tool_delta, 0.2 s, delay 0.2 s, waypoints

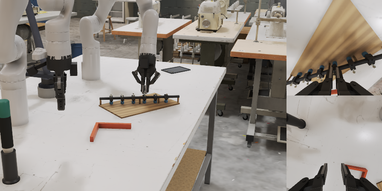R -250 394 1141, 0 100 -1, -15 1 99, 34. L 15 495 1616, -7 92 -40, 97 -4 -26, 6. Camera 1326, 0 31 95, 100 -1 0

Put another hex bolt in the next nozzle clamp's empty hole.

R499500500500501500500 L501500502500500500499
